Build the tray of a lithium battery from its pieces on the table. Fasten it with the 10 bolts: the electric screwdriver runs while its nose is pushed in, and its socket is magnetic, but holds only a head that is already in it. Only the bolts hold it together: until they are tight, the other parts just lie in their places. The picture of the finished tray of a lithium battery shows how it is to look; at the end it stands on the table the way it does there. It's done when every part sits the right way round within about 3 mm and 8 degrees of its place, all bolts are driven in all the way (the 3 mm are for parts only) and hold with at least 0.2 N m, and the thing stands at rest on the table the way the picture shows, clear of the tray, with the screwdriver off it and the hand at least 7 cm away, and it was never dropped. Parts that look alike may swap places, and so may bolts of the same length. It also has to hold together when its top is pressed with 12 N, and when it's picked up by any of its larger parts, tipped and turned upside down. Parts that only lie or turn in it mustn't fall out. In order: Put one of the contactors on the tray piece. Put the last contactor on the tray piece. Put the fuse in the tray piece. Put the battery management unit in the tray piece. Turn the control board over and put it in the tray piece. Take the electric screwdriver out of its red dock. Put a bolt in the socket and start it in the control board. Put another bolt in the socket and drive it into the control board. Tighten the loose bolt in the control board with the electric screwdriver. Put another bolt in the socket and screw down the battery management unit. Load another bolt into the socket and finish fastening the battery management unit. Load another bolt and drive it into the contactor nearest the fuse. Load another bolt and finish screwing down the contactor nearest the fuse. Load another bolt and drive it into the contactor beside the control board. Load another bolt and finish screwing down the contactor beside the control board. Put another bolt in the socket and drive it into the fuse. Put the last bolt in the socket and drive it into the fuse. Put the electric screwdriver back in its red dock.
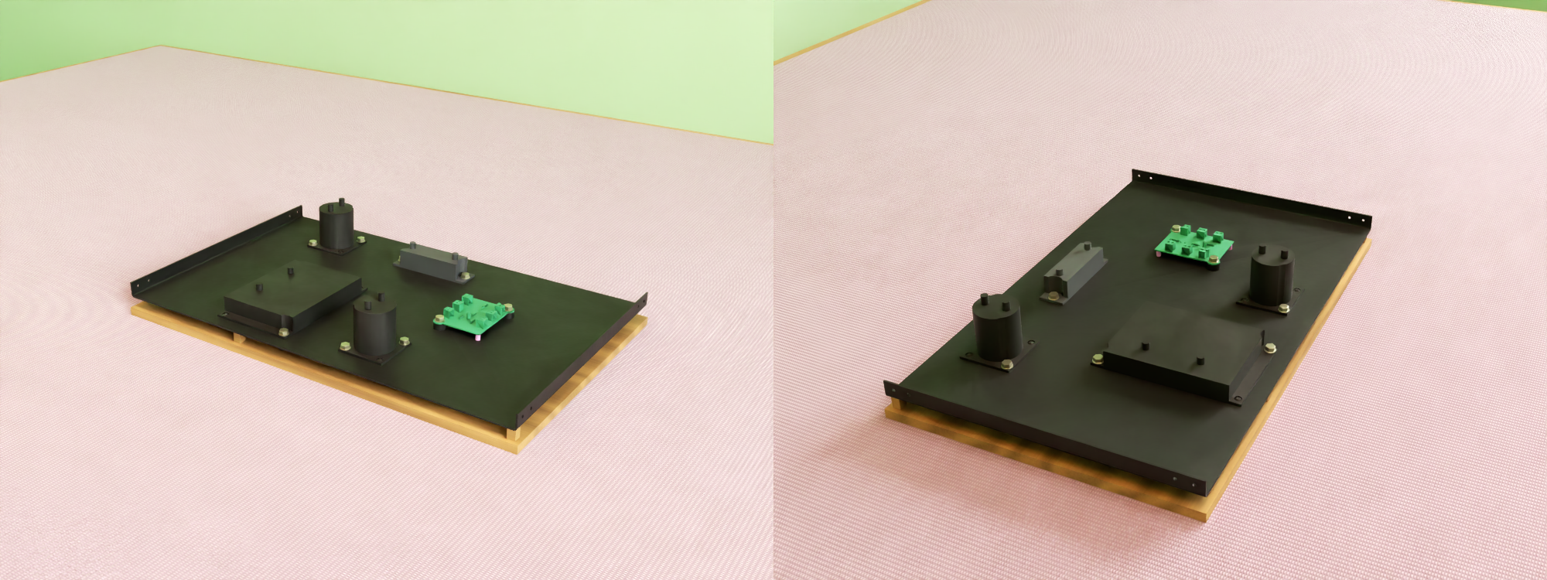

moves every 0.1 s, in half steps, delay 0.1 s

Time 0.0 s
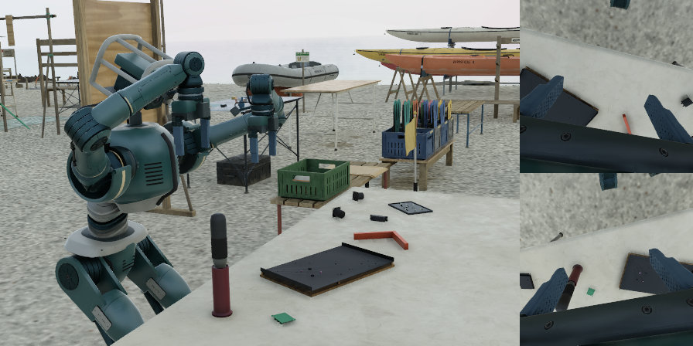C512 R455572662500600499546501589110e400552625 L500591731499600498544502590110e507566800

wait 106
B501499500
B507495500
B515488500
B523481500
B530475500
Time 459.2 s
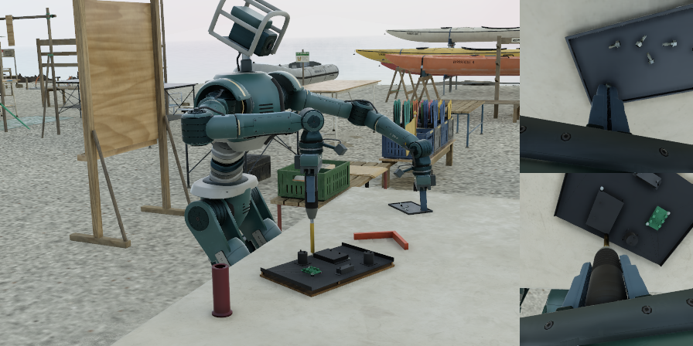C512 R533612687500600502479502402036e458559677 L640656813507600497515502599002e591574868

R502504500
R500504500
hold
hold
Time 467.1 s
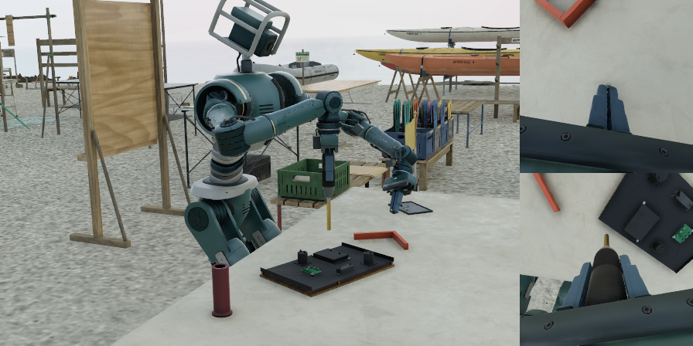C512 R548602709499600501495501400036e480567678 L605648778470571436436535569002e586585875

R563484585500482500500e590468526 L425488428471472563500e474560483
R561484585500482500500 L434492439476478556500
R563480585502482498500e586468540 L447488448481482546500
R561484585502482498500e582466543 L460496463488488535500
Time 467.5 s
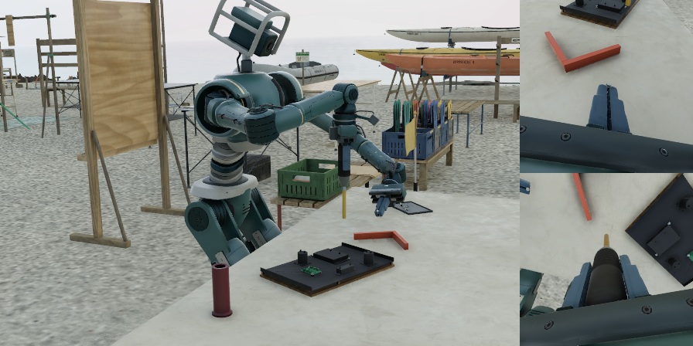C512 R561598727498600501508501400036e499560683 L590646764459541419414513550002e581596871

R561482583500482498500 L475494475491494523500
R559484583500484500500 L485498488495498513500
R559484583500484500500 L492496495
R554490576500484498500
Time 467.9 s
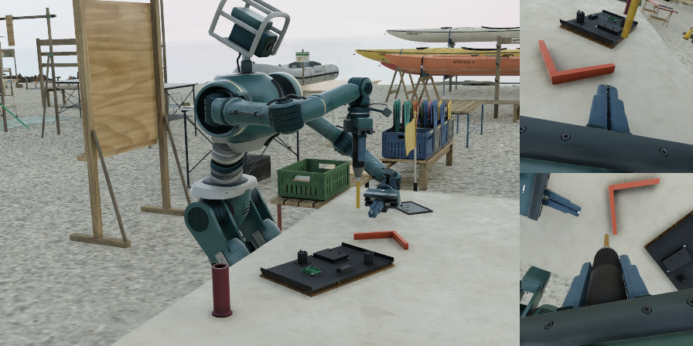C512 R574595745498600501520502402036e517555694 L585645759457530415411502546002e578603869

R545496565500486498500 L500500500500500500500
R537504550500490500500
R528512537500492500500
R517518526
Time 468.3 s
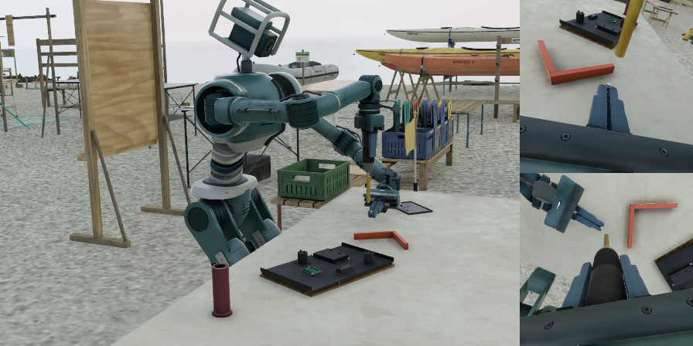C512 R584595757498600501529502404036e528554706 L585645759457529415411502546002e577603869

R509520513
R504518504
R500512500
R500506500500498500500
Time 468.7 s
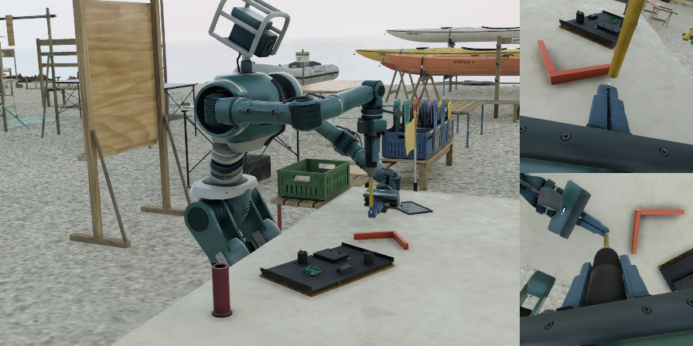C512 R585600760498600501530502405036e531556709 L585645759457530415411502546002e577603869

hold
hold
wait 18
L498496500
L498490500
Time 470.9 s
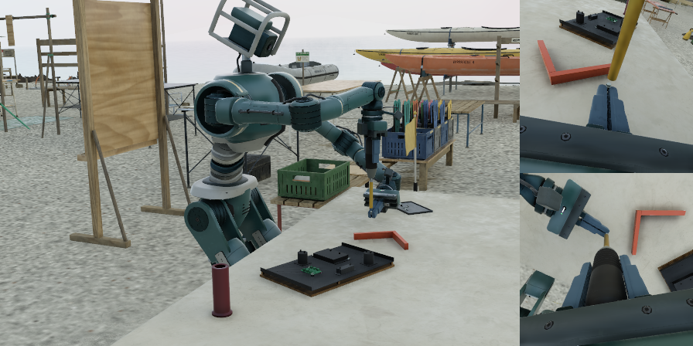C512 R585600760498600501531502405036e530556709 L585645759457530415411502546002e577603869

L498488500
L498490502
L498494502
hold
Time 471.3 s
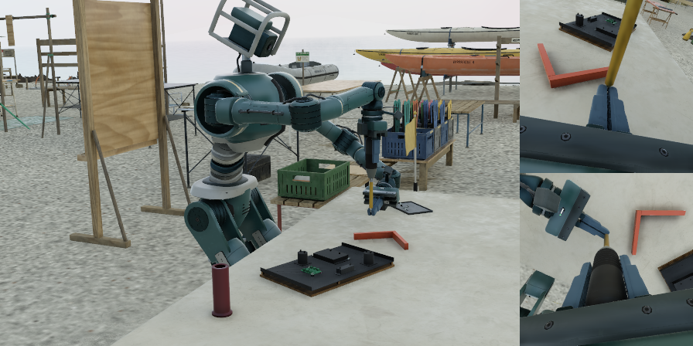C512 R585600760498600501531502405036e530556709 L585642759457530415411502545002e578602870

L500498500
L500496500
hold
L500498500
L500500500
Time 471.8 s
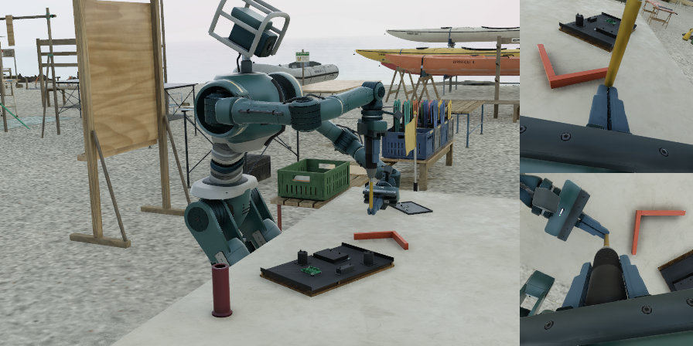C512 R585600760498600501531502405036e530556709 L585642759457530415411502546002e578602870

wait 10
R500498500500492500500
R498500500500476500500
R498502500500466500500
R496502500500462500500
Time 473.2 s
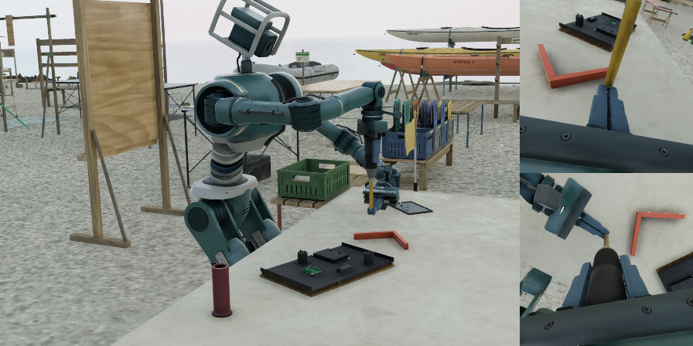C512 R585600760498600501538502408036e530556709 L585642759457530415411502546002e578602870

R498500500500462500500
R498500500500462500500
R498500500500462500500
R498500500500462500500
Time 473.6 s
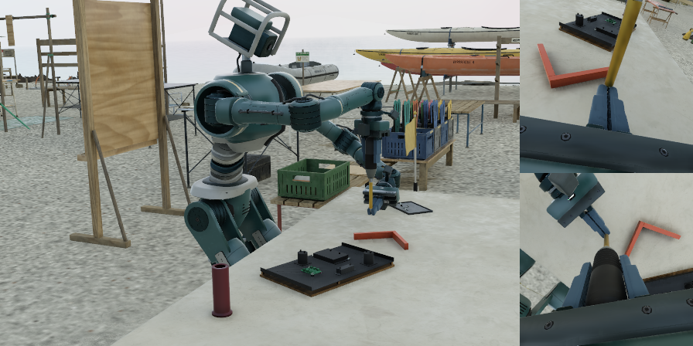C512 R585601760498600501562502421036e530556709 L585642759457530415411502546002e578602870

R500500498500462500500
R502500498500462500500
R502500500500462500500
R502500502498462500500
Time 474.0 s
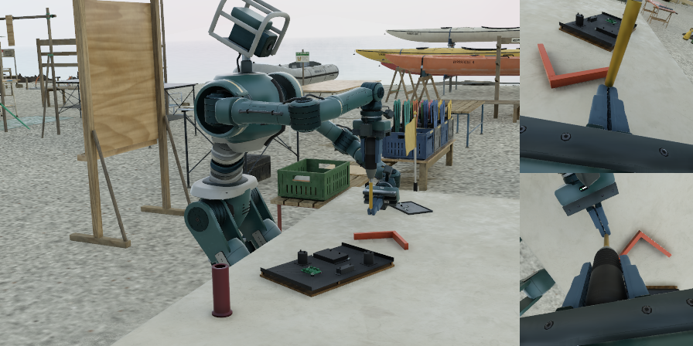C512 R585601760498600501581502442036e530556708 L585642759457530415411502545002e578602870

R500498502500462500500
R500500502500462500500
R498500502500462500500
R498500502500462500500
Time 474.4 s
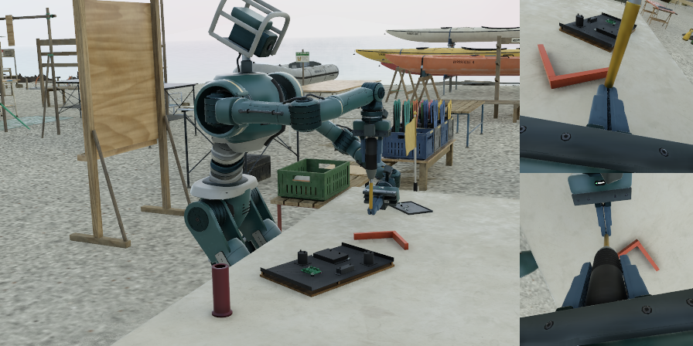C512 R585601760498600500594502466036e530556709 L585642759457530415411502545001e578602870

R498500500500462500500
R498500498500462500500
R498500498500462500500
R500502498500462500500
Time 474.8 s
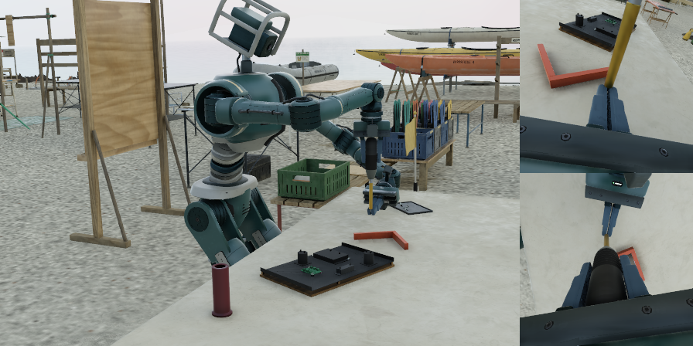C512 R585601760498600499600502493036e530556709 L585642759457530415411502545002e578602870

R500502500500462500500
R502500500500462500500
R500500500500470500500
R500500500500484500500
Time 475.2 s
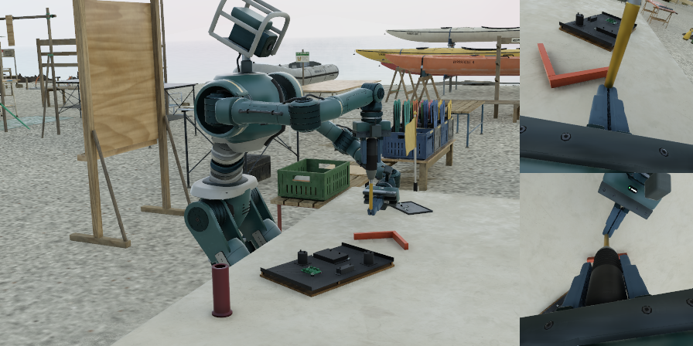C512 R585601760498600499598502521036e530556708 L585642759457530415411502545002e578602870

hold
hold
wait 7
L500498500500500500515
L500498500500500500506
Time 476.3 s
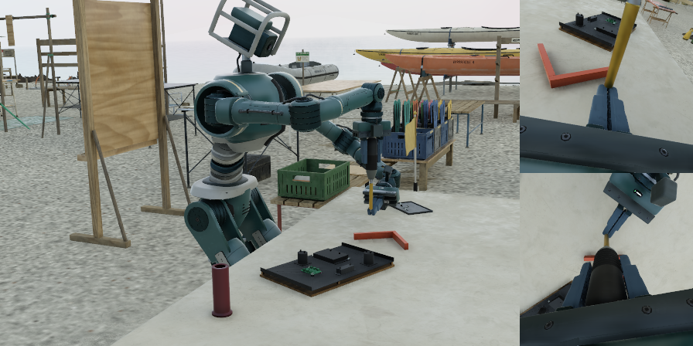C512 R585601760498600499596502528036e530556709 L585642759457530415411502546002e578602870

R500498502
R498486502
R500474502
R500464500
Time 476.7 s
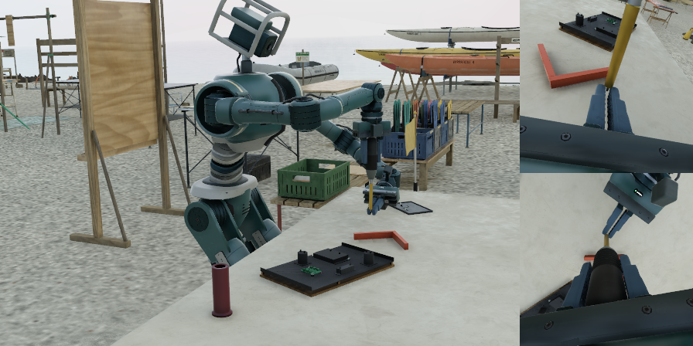C512 R584601760498600499596502528036e530556709 L585642759457530415411502546006e578601870

R500464500
R500476500
hold
hold
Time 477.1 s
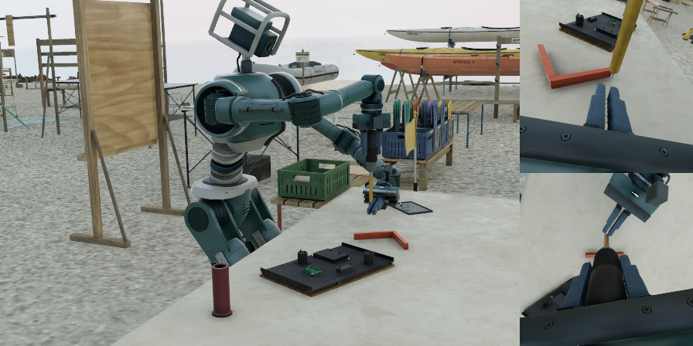C512 R584595760498600499596502528036e530553709 L585642759457530415411502546006e578602870

hold
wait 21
R498496498500502500500 L500500500500500498504
R497498490500506500500 L502502502505500494500
R495500475500512500500 L503504506511502489500
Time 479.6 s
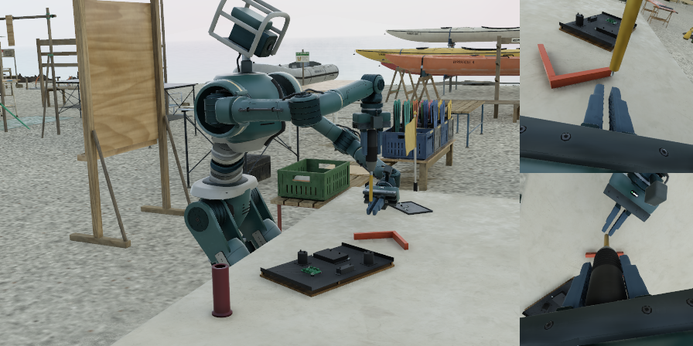C512 R584595760498600499596502527036e530553709 L585642759457531415411502546009e578601870

R492502459500518500500 L507504509518504482500
R490502443500526500500 L511508513525506473500
R488502426500536500500 L514510520534510465500
R486504410500542500500 L517510526541512460500
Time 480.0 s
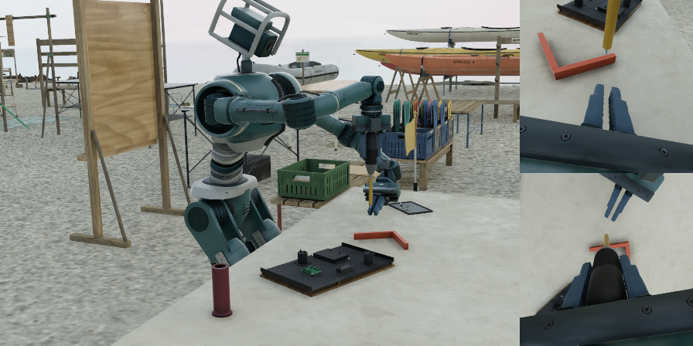C512 R583596750498600500599502512036e526554704 L586644762461549422413509549009e582595871

R483504400498546500500 L519510528547516457500
R479506393498550500500 L523512531549518455500
R479506393500552500500 L525510533549522455500
R479506393500552500500 L530508539545528455500
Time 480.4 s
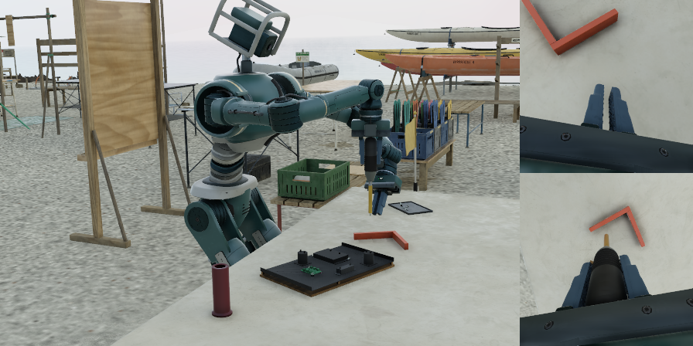C512 R579597729498600499597501477036e516555693 L591646768474581448424516563009e590579866

R481506393500550500500 L537504546539538458500
R481506393500550502500 L542502555532550463500
R481506393500550500500 L549500564524564466500e507464493
R481506393498550500500 L557498571517576472500
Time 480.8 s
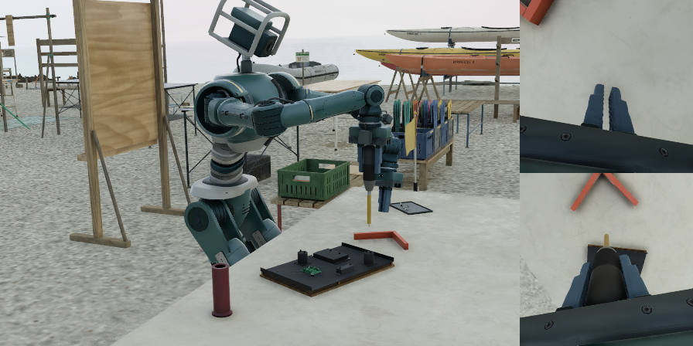C512 R575599707498600501583502444036e505556686 L599647778490597477452515586009e593569859

R483508396498550500500 L562498575511584477500
R484512406500546500500 L564498579506590481500
R485518418500540500500e477500489 L566500582506594483500
R487522434500532500500 L562500577506592485500
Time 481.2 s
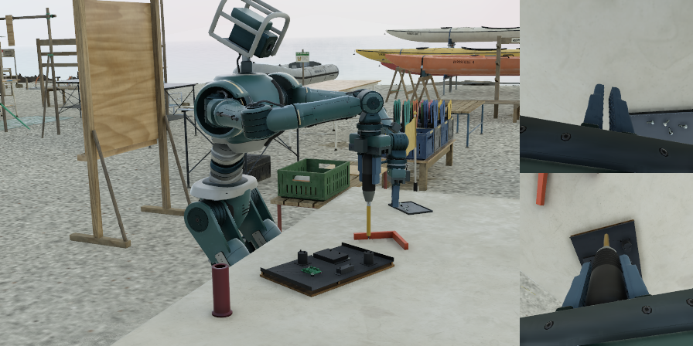C512 R572602686498600501559502419036e498557682 L611647794496599488514512598009e594564865

R491524451498524500500 L557504571505584487500
R494528467498516500500 L548508560503572488500
R498526484500508500500 L537512546503558488500
R499520494500504500500 L527514533501542490500
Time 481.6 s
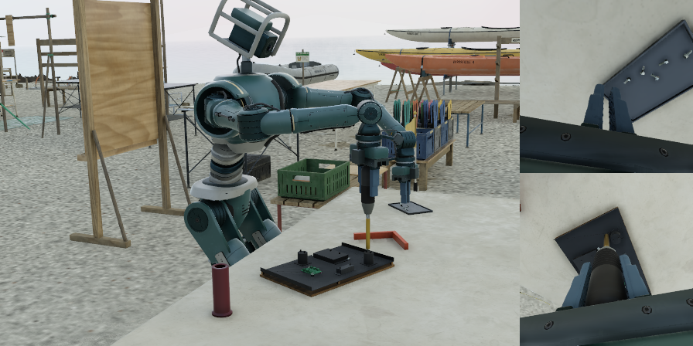C512 R570608676499600501545501411036e495558681 L623648808500600493565505576009e592563873

R500514500 L516514520501524494500
R500508500 L509514511500512498500
L504510502
L502506500
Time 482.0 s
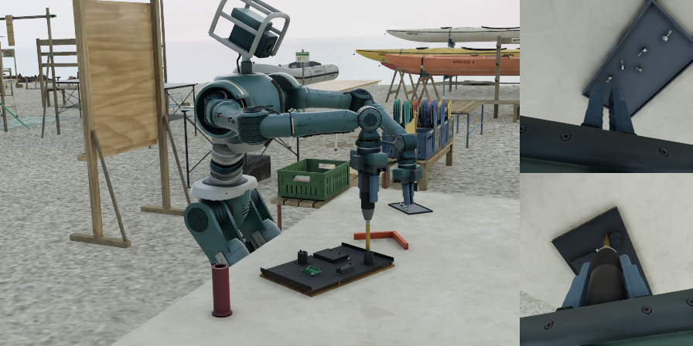C512 R570611676499600501544501410036e495560681 L626651812502600493577502564009e592565875

L500502500
hold
hold
hold
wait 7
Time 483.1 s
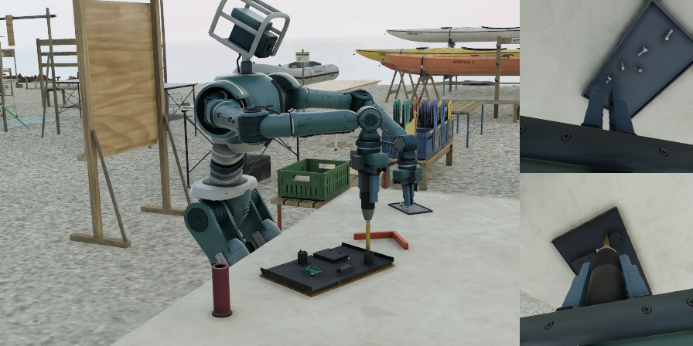C512 R570611676499600501544501410036e495560681 L626651812502600493577502564009e592565875

hold
hold
hold
hold
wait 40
